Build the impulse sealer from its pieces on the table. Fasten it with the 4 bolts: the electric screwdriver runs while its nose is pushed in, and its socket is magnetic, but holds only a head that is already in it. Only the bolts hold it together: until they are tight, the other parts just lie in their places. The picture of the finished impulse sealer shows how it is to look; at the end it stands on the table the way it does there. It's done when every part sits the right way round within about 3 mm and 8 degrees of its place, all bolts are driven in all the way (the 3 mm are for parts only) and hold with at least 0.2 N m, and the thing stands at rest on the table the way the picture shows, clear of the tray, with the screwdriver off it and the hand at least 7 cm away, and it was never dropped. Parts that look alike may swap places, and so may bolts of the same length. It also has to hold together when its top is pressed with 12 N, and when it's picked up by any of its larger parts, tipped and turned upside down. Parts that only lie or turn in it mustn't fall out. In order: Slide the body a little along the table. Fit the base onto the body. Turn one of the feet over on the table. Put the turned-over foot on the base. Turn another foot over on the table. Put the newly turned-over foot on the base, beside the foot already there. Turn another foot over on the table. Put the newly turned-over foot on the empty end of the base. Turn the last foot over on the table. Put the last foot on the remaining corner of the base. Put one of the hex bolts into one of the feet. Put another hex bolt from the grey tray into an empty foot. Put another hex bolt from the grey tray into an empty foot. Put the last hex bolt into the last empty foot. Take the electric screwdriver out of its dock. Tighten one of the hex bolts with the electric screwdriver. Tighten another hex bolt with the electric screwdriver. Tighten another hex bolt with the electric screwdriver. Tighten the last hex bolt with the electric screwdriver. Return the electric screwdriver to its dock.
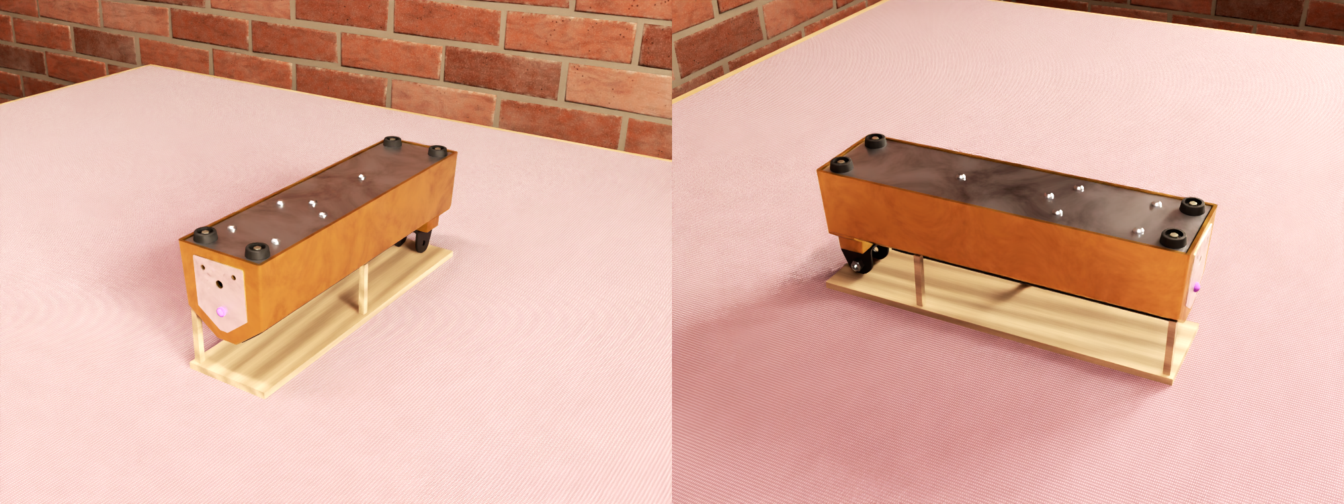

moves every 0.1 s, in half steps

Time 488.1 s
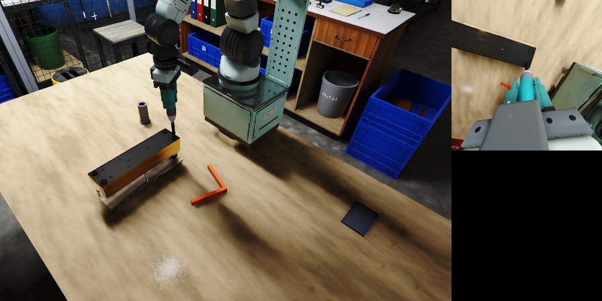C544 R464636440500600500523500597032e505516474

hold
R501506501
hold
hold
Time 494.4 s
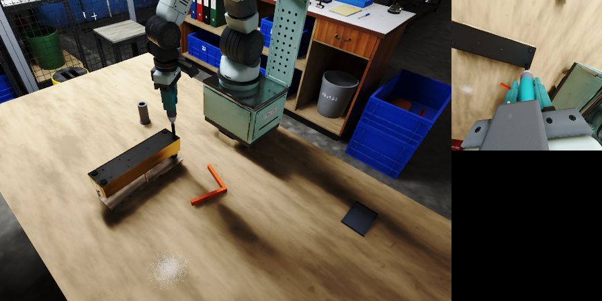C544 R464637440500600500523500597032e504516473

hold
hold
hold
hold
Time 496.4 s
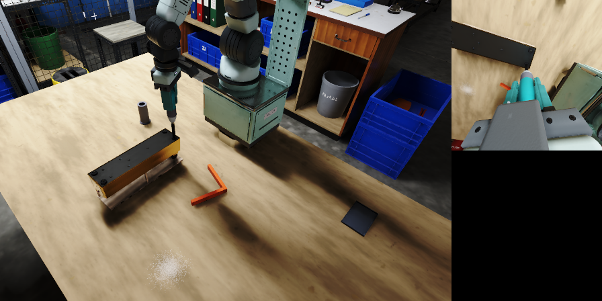C544 R464637440500600500523500597032e504516473

hold
hold
hold
hold
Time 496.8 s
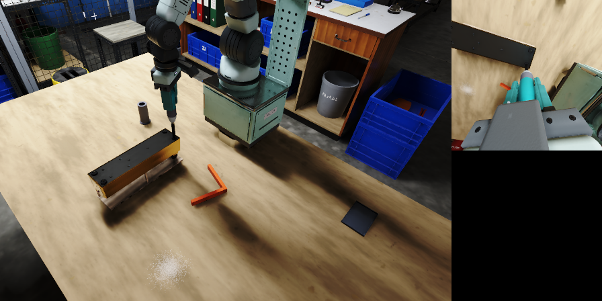C544 R464637440500600500523500597032e504516473

hold
hold
hold
hold
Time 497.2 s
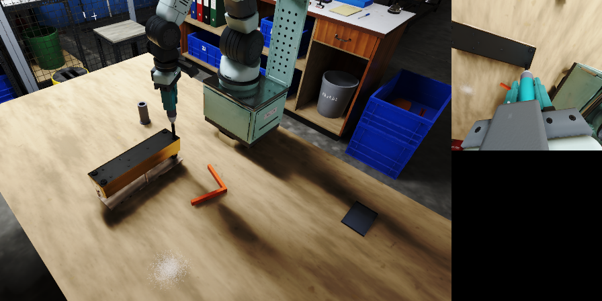C544 R464637440500600500523500597032e504516473

hold
hold
hold
hold
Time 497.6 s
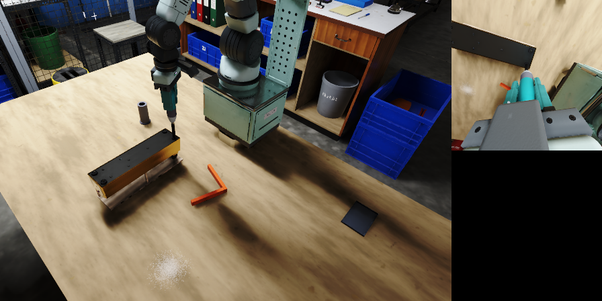C544 R464637440500600500523500597032e504516473

hold
hold
hold
hold
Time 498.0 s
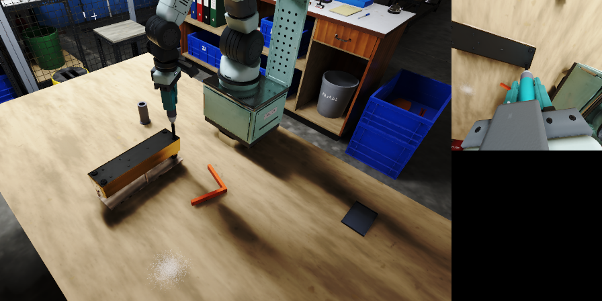C544 R464637440500600500523500597032e504516473

hold
hold
hold
hold
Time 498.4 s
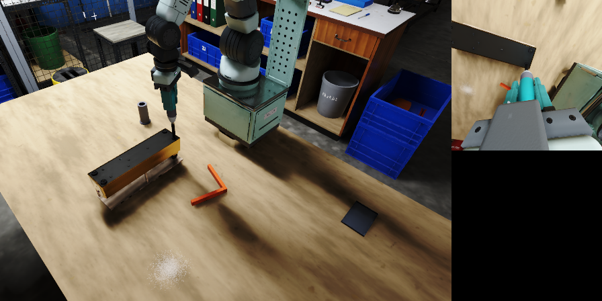C544 R464637440500600500523500597032e504516473

hold
hold
hold
hold
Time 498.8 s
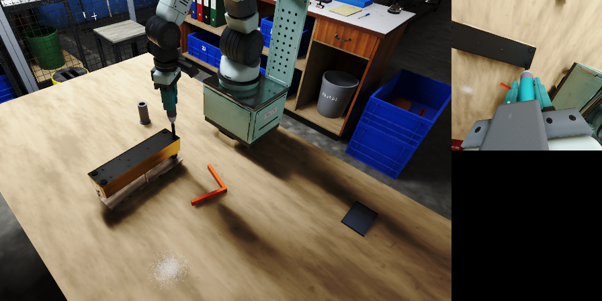C544 R464637440500600500523500597032e504516473

hold
hold
hold
hold
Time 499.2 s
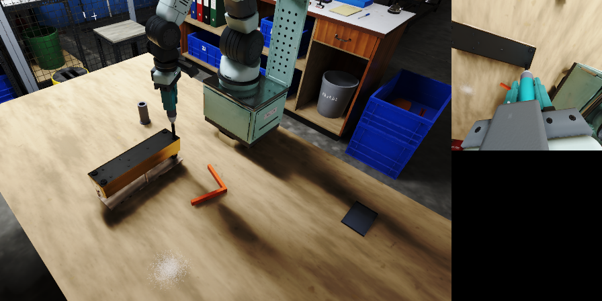C544 R464637440500600500523500597032e504516473

hold
hold
hold
hold
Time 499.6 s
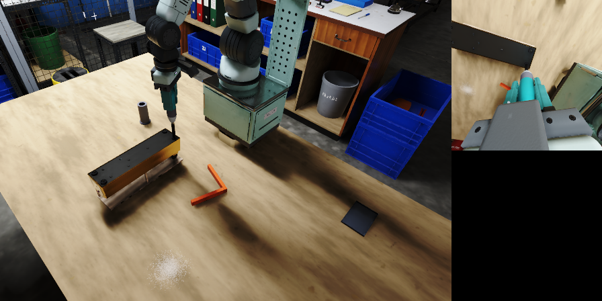C544 R464637440500600500523500597032e504516473

hold
hold
hold
hold
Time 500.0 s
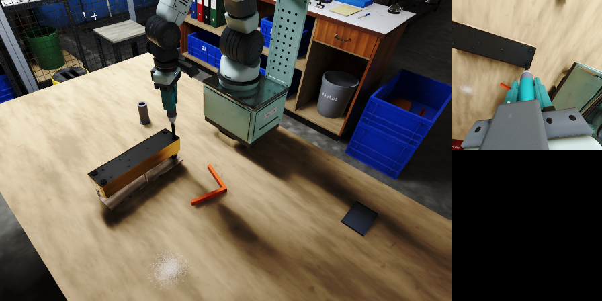C544 R464637440500600500523500597032e504516473

hold
hold
hold
hold
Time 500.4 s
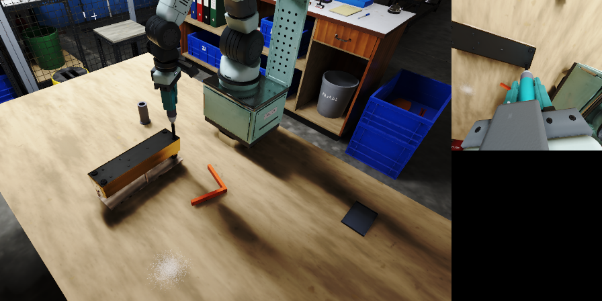C544 R464637440500600500523500597032e504516473

hold
hold
hold
hold
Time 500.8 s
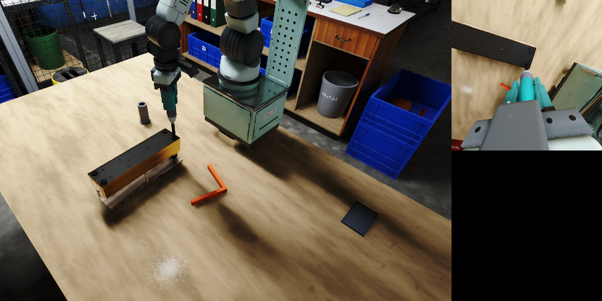C544 R464637440500600500523500597032e504516473

hold
hold
hold
hold
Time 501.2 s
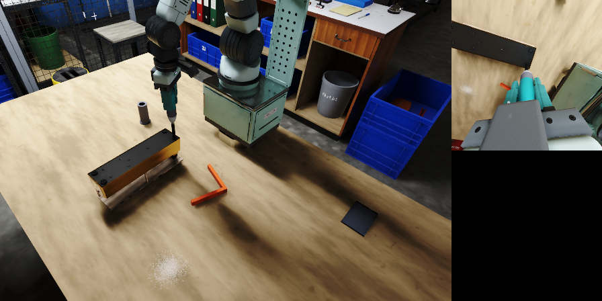C544 R464637440500600500523500597032e504516473

hold
hold
hold
hold
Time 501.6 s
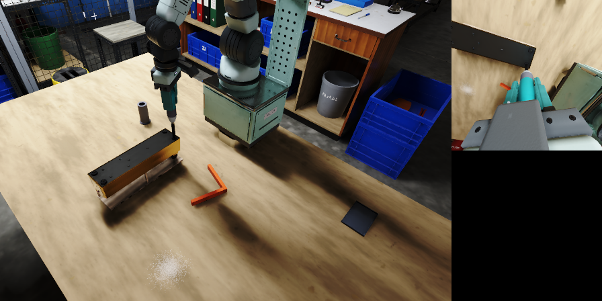C544 R464637440500600500523500597032e504516473

hold
hold
hold
hold
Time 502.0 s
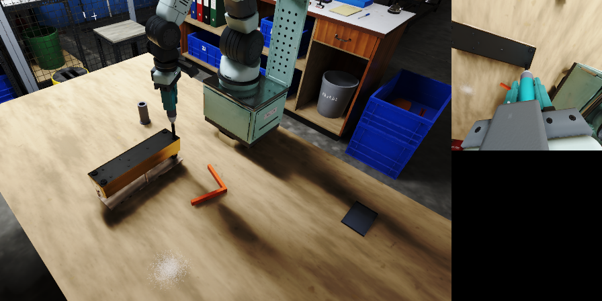C544 R464637440500600500523500597032e504516473

hold
hold
hold
hold
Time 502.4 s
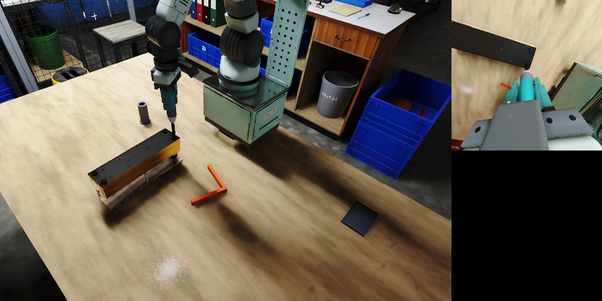C544 R464637440500600500523500597032e504516473

hold
hold
hold
hold
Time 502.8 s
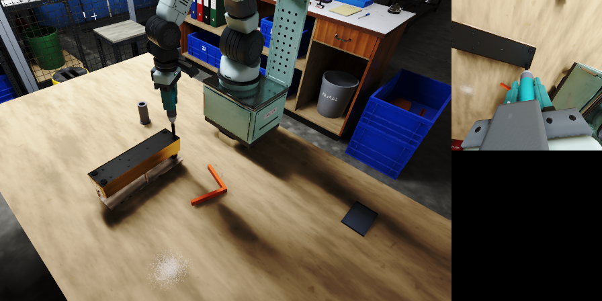C544 R464637440500600500523500597032e504516473

R500504500
R500498500
R500490500
R494482497500498500500
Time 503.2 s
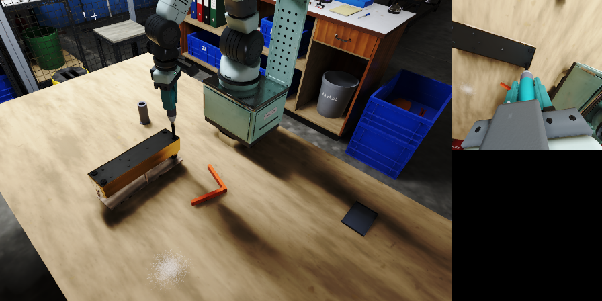C544 R464636440500600500523500597032e505516474

R488474492500496500500
R470476477500490500500
R452482460500484500500
R436490448500478500500
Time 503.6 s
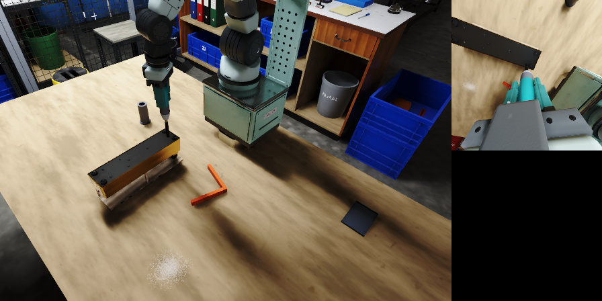C544 R458632435500600500516500599032e503516472

R425494440499474501500
R416498435500470500500
R416498432500470500500
R416498432499470501500
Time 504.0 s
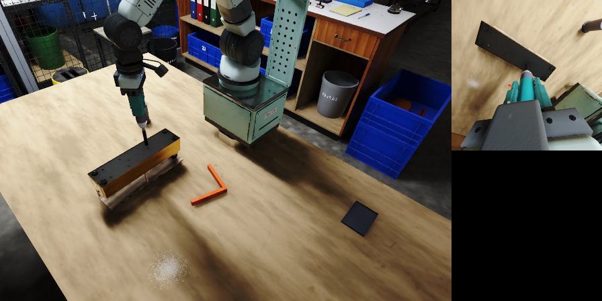C544 R443631423500600501498499600032e491522461

R416498432499470501500
R417498436499472501500
R416498435499470501500
R417498436499472501500
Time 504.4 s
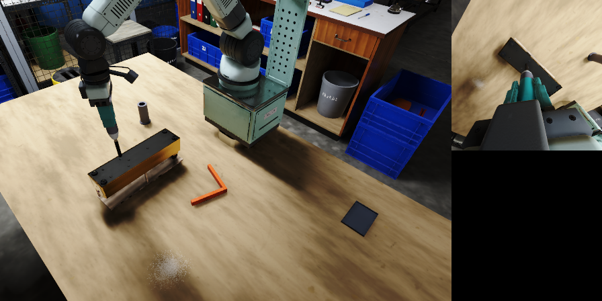C544 R423631407500600500474500596032e478532452

R417496436500472500500
R430496443500476500500
R445498456499482501500
R467498474499488501500
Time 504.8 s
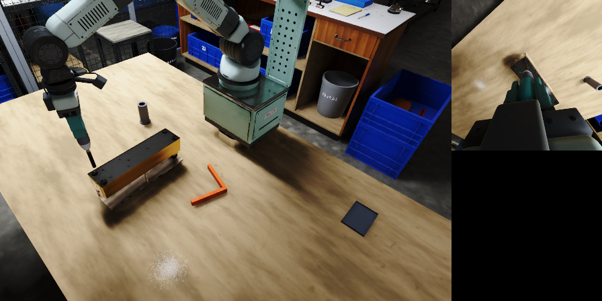C544 R410631396501600501458500591032e467545444

R484496488
R493498496
hold
hold
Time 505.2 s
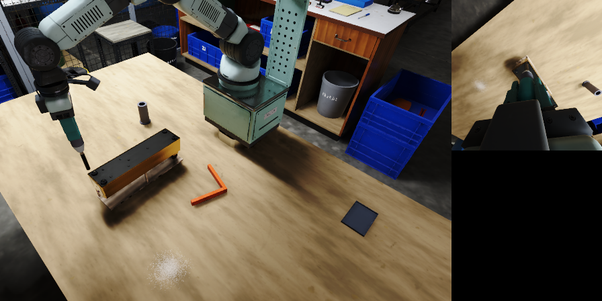C544 R406631394500600500455500589032e466547443

hold
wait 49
R504500501
R506502503
R510506504
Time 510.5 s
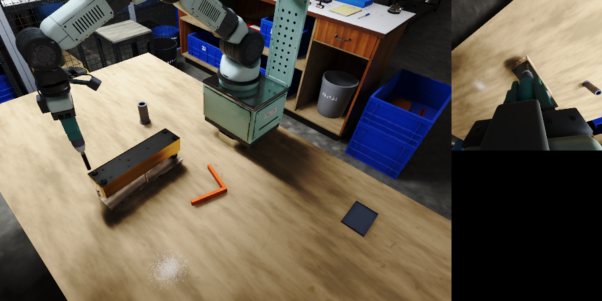C544 R407631394500600500455500589032e466546444

R511508505
R511508505
R507508504
R504506501
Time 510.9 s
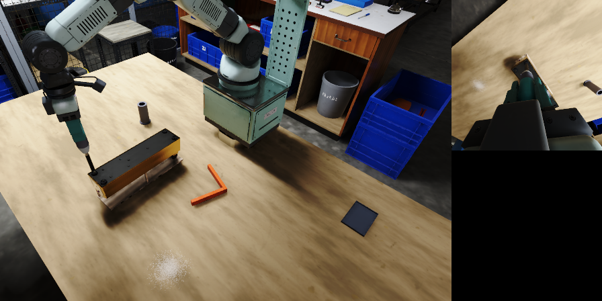C544 R409633395500600500455500589032e467545444

R501506501
hold
R500500500
hold
hold
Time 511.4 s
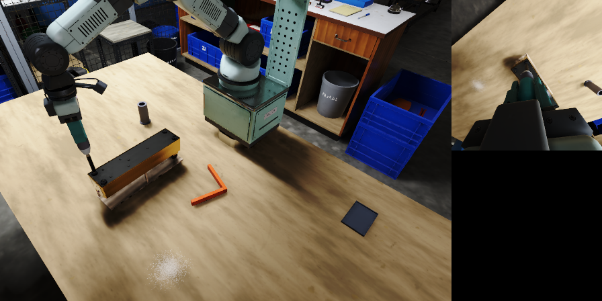C544 R409634395500600500455500589032e467545444

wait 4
R500500500
R500502500
hold
R500500500
R499500499
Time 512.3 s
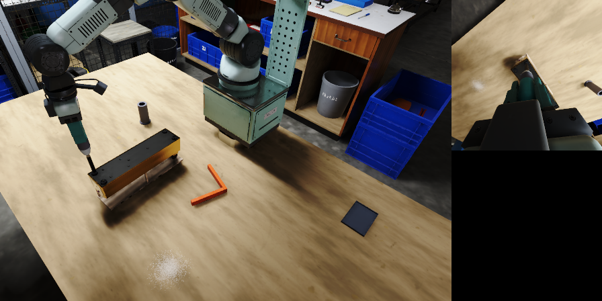C544 R409635395500600500455500589032e467545444

R499502499
R499502499
R497502500
R496502499
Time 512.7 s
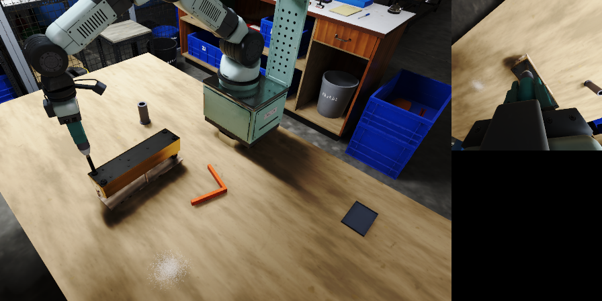C544 R409635395500600500455500589032e466546444

R499500499
hold
R501500499
R501500501
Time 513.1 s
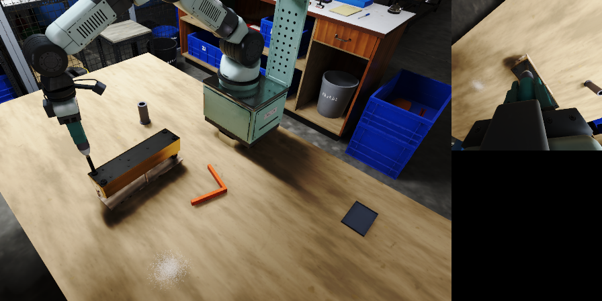C544 R409635395500600500455500589032e466546444

hold
R499500501
hold
hold
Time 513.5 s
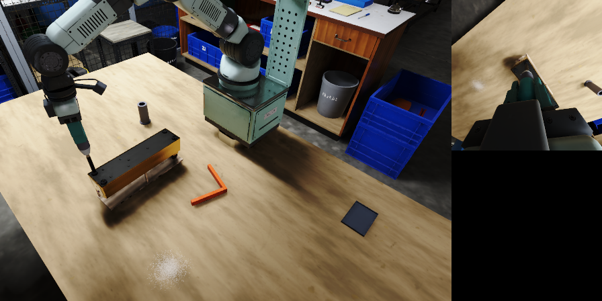C544 R409635395500600500455500589032e466546444

R499500499
hold
hold
hold
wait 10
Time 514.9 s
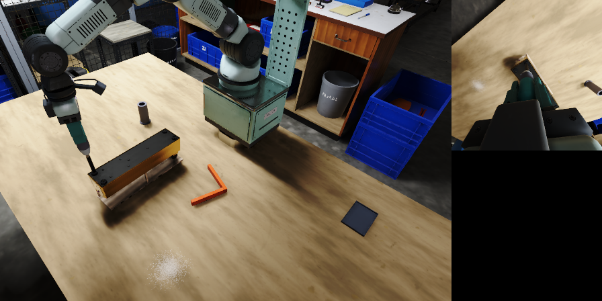C544 R409635395501600500455500589032e466546444

R499498499
hold
R499500499
hold
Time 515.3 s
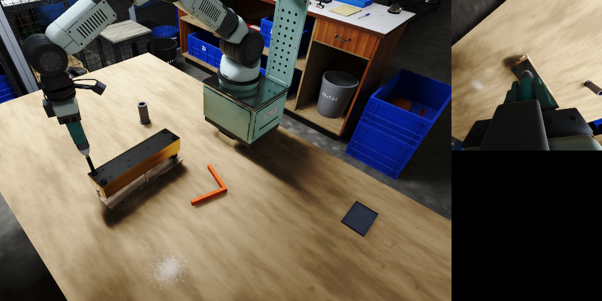C544 R408634395500600500455500589032e466546444

R497500500
hold
hold
hold
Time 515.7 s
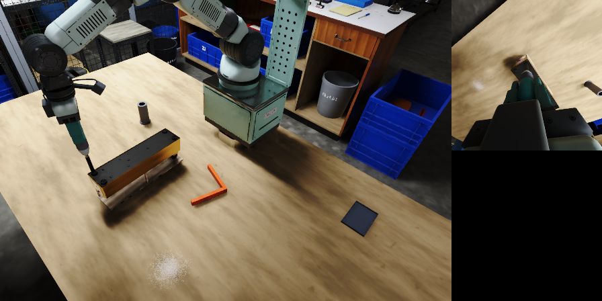C544 R408634395500600500455500589032e466546444

R501500499
hold
R503500500
hold
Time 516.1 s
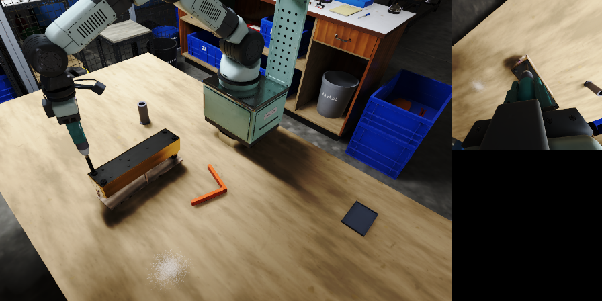C544 R408634395500600500455500589032e466546444

R501500501
hold
hold
R499500499
hold
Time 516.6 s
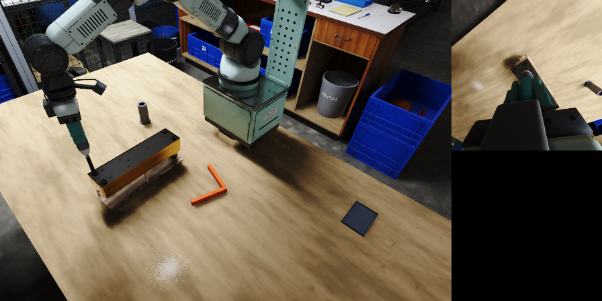C544 R408634395500600500455500589032e466546444

hold
hold
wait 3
Re507498493
hold
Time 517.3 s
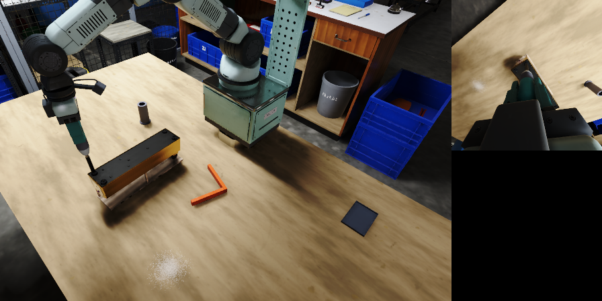C544 R408634395500600500455500589032e467546443

R500500500
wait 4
R500504500
R500506500
hold
R500506500
hold
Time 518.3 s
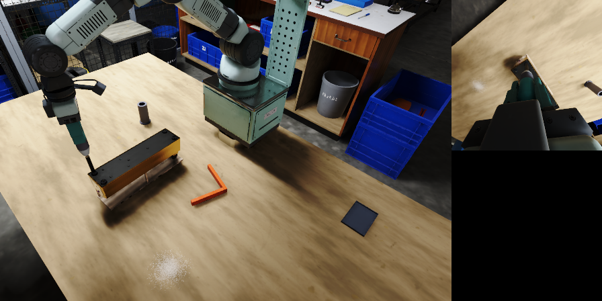C544 R408635395500600500455500589032e467546443

R500506500
R500508500
hold
hold
hold
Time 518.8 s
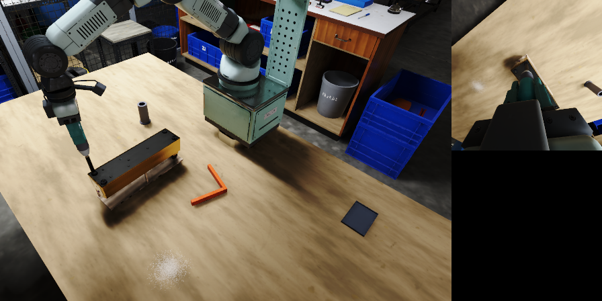C544 R408635395500600500455500589032e467546442

hold
hold
R500506500
hold
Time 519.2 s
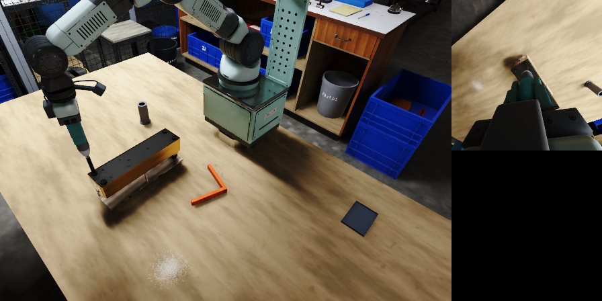C544 R408635395500600500455500589032e467546442

R500506500
hold
hold
hold
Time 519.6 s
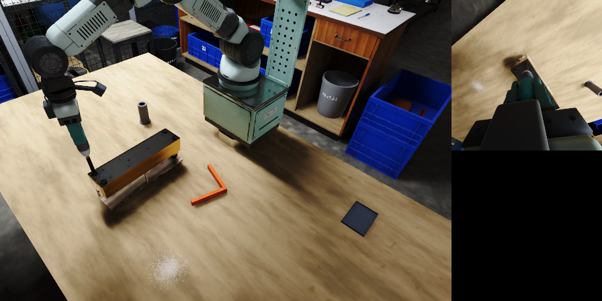C544 R408635395500600500455500589032e467546442

hold
hold
hold
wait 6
R500506500
